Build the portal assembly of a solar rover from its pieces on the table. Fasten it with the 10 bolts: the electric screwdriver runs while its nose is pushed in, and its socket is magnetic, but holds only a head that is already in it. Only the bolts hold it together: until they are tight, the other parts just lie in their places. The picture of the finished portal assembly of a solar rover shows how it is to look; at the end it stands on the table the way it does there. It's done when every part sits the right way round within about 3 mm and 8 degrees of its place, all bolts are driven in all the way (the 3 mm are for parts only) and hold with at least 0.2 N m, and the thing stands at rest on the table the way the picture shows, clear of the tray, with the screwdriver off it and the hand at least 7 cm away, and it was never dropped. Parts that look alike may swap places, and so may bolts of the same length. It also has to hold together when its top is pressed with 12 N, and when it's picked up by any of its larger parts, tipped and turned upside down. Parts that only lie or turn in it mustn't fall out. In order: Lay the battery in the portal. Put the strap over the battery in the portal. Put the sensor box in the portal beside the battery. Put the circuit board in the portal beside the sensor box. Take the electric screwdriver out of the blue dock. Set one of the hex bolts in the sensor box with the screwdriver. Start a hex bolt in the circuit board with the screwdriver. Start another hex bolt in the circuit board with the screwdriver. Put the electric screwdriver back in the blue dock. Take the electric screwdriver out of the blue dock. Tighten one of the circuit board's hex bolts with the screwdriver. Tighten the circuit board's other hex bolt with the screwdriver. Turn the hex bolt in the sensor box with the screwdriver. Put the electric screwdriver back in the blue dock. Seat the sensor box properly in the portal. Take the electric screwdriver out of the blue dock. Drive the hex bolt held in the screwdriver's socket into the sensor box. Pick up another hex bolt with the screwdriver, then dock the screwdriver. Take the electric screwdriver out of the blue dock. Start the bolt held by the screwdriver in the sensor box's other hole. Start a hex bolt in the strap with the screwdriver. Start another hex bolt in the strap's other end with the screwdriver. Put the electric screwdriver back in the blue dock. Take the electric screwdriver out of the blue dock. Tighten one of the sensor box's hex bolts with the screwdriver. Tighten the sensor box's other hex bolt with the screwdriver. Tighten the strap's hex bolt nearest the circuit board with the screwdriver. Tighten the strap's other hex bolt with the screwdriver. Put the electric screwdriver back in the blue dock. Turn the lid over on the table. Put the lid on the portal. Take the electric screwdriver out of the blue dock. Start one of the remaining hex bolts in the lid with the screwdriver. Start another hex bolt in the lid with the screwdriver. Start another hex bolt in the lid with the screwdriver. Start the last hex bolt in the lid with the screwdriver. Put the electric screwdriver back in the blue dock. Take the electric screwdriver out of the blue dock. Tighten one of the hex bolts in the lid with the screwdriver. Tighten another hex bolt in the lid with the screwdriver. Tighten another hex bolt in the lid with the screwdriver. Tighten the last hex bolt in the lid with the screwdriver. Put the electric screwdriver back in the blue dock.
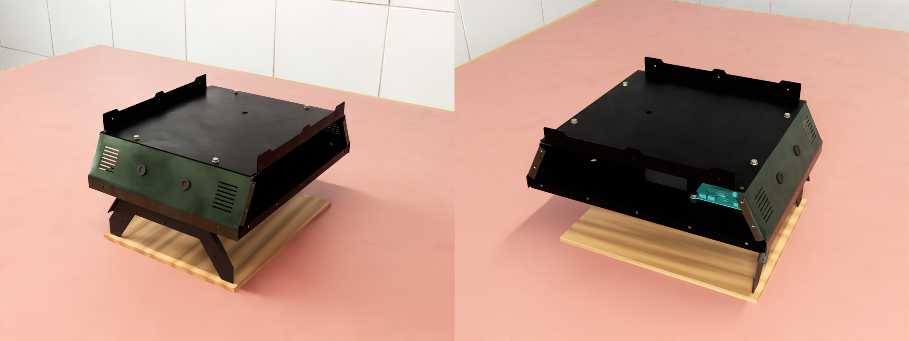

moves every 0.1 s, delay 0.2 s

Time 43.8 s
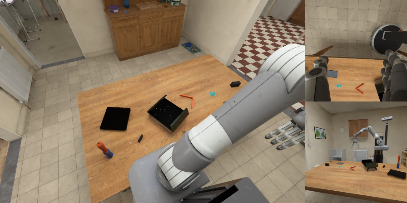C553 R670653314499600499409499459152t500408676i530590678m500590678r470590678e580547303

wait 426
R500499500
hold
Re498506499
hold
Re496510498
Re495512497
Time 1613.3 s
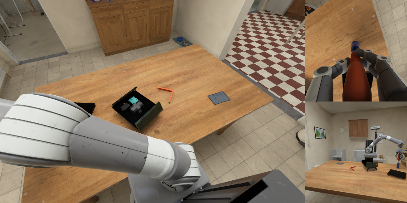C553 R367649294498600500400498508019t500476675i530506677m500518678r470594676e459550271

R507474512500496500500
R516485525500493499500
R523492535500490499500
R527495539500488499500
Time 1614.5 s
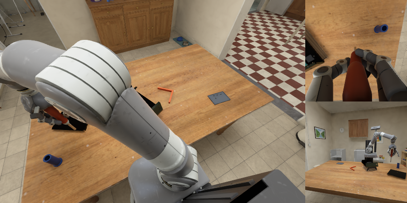C553 R394630329500600500405500468018t500476675i530506677m500518678r470594676e479536285

R534493533500487499500
R537493532500487499500
R540493530501487499500
R541495528501487499500
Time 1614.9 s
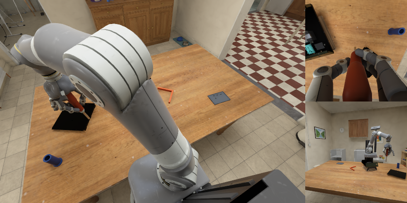C553 R411627346501600500415500447018t500476675i530506677m500518678r470594676e490532289

R541496526500486499500
R543494525500486499500e516495499
R543493523501487499500
R539497519501488499500
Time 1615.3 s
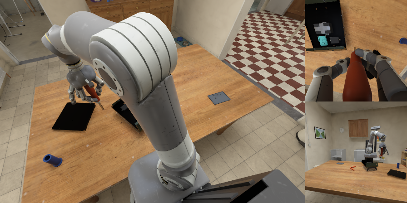C553 R427625357501600500427501432018t500476675i530506677m500518678r470594676e496530291

R533503515500490499500
R521510510500494499500
R510516505500497499500i500491497
R504524503500498499500
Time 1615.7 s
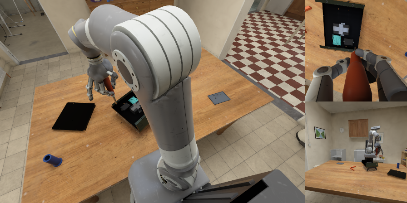C553 R445624365501600501441502420018t500476675i530506677m500518678r470594676e503528290

R501527502i500491496
R500521500
R500512499
R501505499
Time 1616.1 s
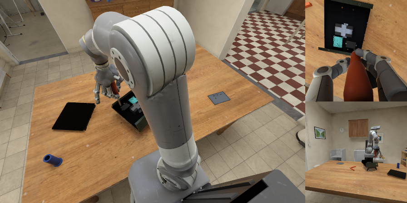C553 R448635367502600501444502417018t500476675i530506678m500518678r470594676e501529292

hold
R500498500
hold
hold
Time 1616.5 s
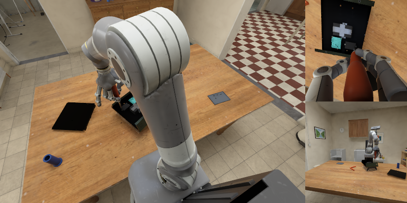C553 R448638367502600501443502418018t500476675i530506678m500518678r470594676e500529293

hold
hold
hold
hold
hold
hold
hold
hold
hold
hold
Ri500490496
hold
hold
hold
hold
hold
Rt500523490
hold
hold
hold
hold
hold
hold
hold
hold
hold
Ri500490495
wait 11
Rm500472485
hold
R500500500
R499504500497500499500
